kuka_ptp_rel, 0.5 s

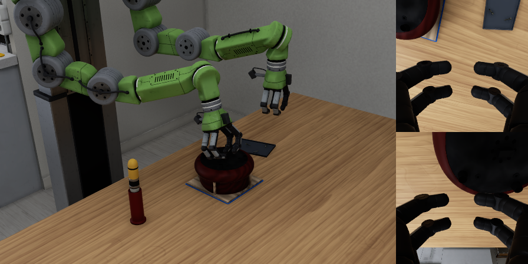R joints -35 5 54 44 22 -106 -22, 559 80 141, 33 -2 -94, 0 100 -2, 30, tips 18 -23 131, 18 23 131, -18 23 131, -18 -23 131. L joints 13 9 71 28 52 -137 -34, 570 313 211, 0 0 -100, -30 95 0, 26, tips 18 21 130, 18 -21 130, -18 -20 130, -18 21 130. Torso joints 743. Base. Camera 1472 -934 883, -64 63 -43, 72 70 -4

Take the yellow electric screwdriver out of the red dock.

R: PTP_REL {A1 -0.66, A2 0.52, A3 -0.24, A4 -0.41, A5 -0.41, A6 -0.13, A7 0.63}
R: GRIP(30.1)
L: PTP_REL {A1 0.73, A2 -0.14, A3 -0.08, A4 0.20, A5 0.29, A6 0.08, A7 -0.68}
L: GRIP(26.4)
SET_base({forward -4.0, left 20.7, turn_left 2.45})
